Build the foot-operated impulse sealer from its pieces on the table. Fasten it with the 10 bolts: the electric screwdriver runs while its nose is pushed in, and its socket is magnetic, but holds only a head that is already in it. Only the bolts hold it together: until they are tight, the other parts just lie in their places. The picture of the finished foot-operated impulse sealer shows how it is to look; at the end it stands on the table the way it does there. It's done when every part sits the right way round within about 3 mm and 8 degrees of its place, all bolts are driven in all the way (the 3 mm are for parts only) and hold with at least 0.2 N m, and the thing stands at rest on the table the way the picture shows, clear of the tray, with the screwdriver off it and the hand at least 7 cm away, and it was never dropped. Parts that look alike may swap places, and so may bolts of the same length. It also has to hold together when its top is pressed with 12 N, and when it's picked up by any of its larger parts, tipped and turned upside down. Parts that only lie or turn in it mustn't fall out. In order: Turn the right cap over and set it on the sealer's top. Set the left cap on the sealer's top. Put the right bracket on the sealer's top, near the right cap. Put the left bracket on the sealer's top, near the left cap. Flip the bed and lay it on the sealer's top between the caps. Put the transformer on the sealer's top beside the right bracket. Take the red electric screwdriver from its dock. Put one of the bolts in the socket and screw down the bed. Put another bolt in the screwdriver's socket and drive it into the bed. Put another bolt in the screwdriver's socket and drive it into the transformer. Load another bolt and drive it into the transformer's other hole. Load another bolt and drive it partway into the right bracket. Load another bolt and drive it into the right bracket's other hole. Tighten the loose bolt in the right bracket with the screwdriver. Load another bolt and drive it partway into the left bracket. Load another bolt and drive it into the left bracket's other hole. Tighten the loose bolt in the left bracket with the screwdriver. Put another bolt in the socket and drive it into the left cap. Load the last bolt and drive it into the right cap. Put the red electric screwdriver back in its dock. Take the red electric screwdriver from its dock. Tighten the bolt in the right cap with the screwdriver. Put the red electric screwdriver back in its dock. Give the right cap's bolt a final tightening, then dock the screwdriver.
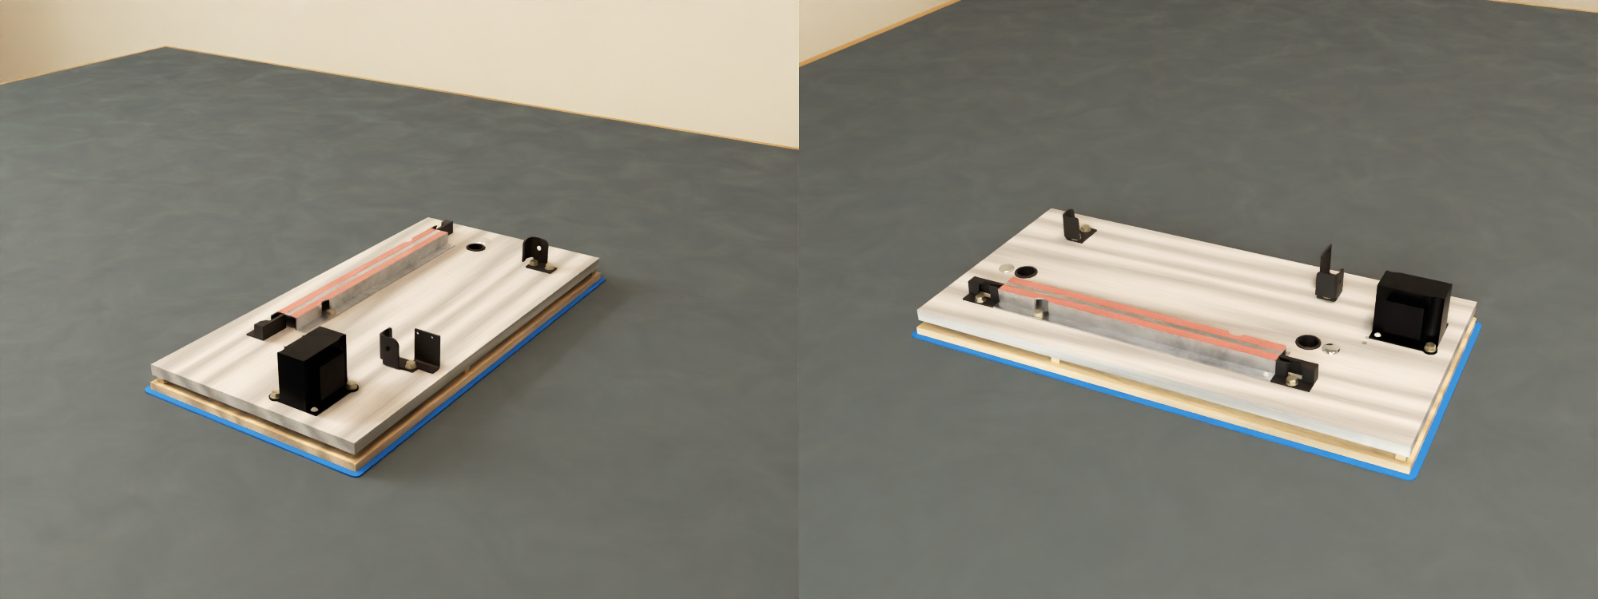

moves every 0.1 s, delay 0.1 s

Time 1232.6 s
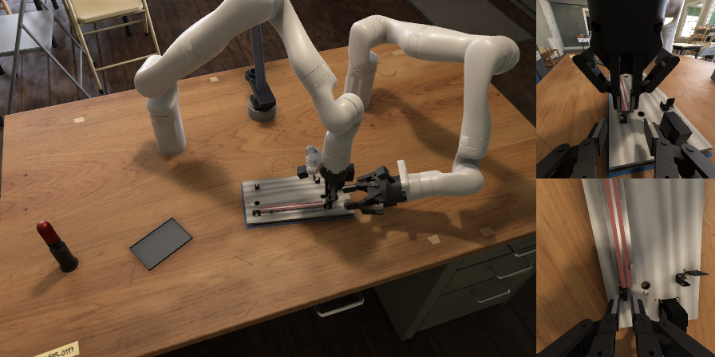C551 R542764450497600502501498600015e495635490 L553765451405530506506500600051e634669483

R499507500
R500507499
R500505500
R500504500
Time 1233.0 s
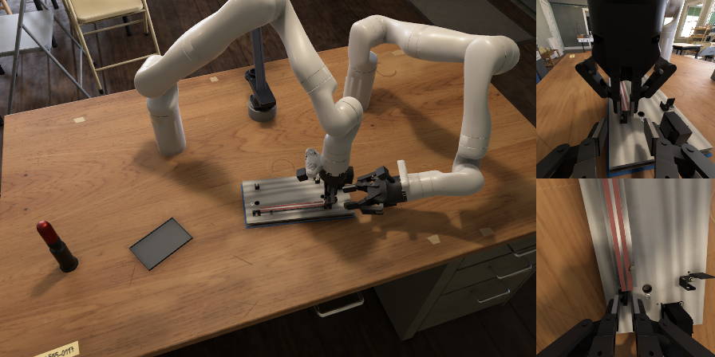C551 R542767450497600502501498600015e496637489 L553765451405530506506500600051e634669483

R500503500
R500504500
R500503500
R500503500
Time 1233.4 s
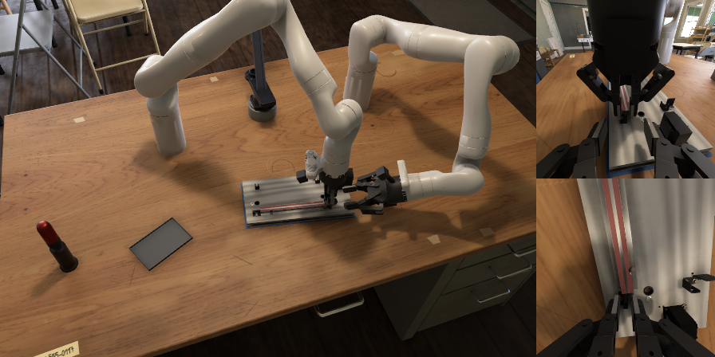C551 R542768450497600502501498600015e497637489 L553765451405530506506500600051e634669483

hold
R500501500
hold
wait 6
R500500500500501500485
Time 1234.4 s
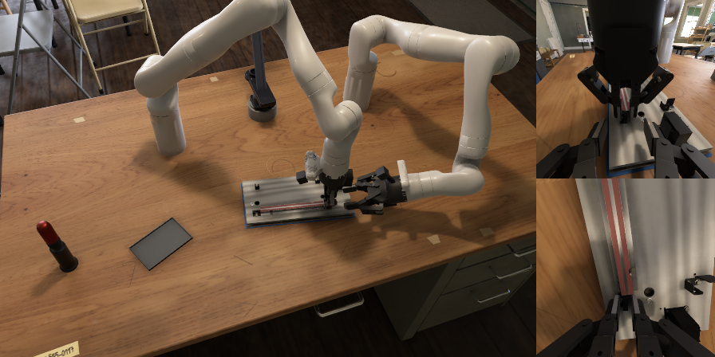C551 R542769450497600502501498600015e497638489 L553765451405530506506500600051e634669483

hold
hold
hold
hold
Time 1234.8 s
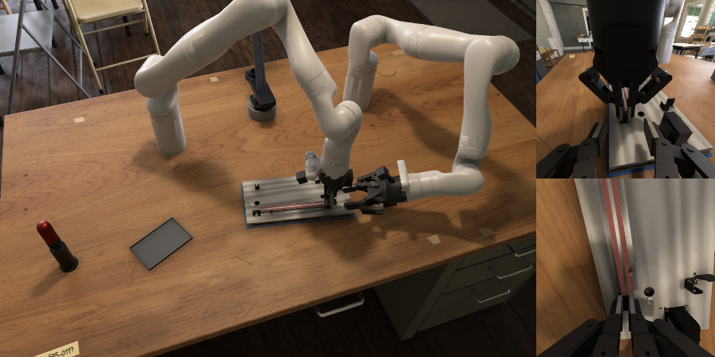C551 R542769450497600502502498600006e497638489 L553765451405530506506500600051e634669483

hold
hold
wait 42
L499500500
L498501500e497500497
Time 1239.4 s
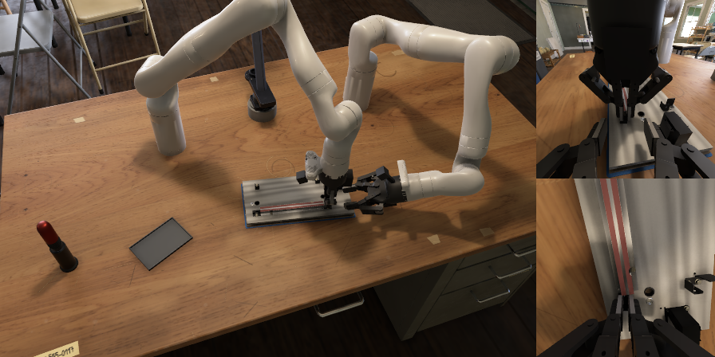C551 R542769450497600502502498600006e497638489 L553765451405530506506500600051e634669483

L496501500
L494502500
L492502500
L490503501
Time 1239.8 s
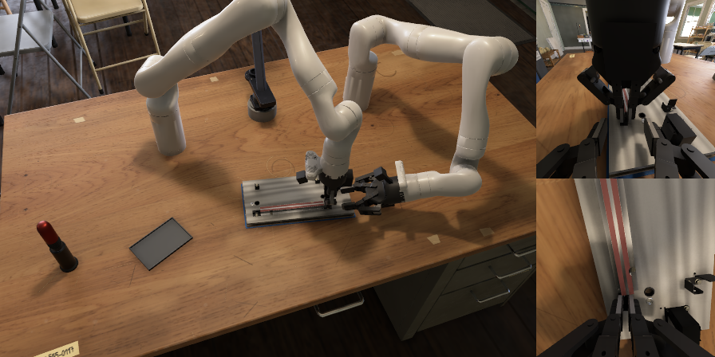C551 R542769450497600502502498600006e497638489 L552766451405530506506500600051e632669483

L491503500
L492504500
L492503500
L492502501
